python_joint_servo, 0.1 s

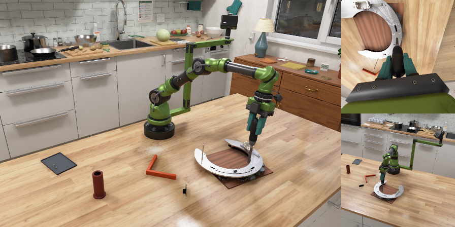R joints -17 45 -15 45 -35 112 59, 538 75 233, 0 -16 -99, 100 2 0, 31. Camera 1101 -796 747, -71 56 -42, 61 79 3
arm.servo_j([-0.305, 0.788, -0.259, 0.778, -0.607, 1.961, 1.030])
arm.gripper.move(0.031)

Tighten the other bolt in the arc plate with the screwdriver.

arm.servo_j([-0.286, 0.687, -0.255, 0.912, -0.598, 1.896, 0.982])
arm.gripper.move(0.000)
